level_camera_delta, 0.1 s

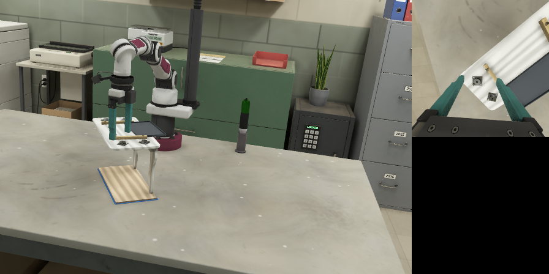R -221 445 1298, 0 100 0, 36 0 93, 76. Camera 669, 3 32 95, 100 -9 0

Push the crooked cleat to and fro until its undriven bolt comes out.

R503500507500547500484
